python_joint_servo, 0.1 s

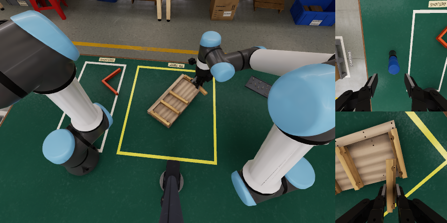R joints 23 15 114 129 90 -20, 482 -100 86, -1 -1 -100, 67 -74 0, 18. L joints -58 -7 107 100 90 -58, 403 720 274, 0 1 -100, 0 -100 -1, 58. Camera -96 7 845, 47 5 -88, 11 -99 0
right.servo_j([0.394, 0.259, 1.995, 2.248, 1.575, -0.345])
right.gripper.move(0.018)
left.servo_j([-1.013, -0.117, 1.870, 1.753, 1.571, -1.011])
left.gripper.move(0.058)

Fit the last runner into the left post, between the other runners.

right.servo_j([0.444, 0.307, 1.930, 2.235, 1.568, -0.443])
right.gripper.move(0.010)
left.servo_j([-1.014, -0.117, 1.870, 1.753, 1.569, -1.012])
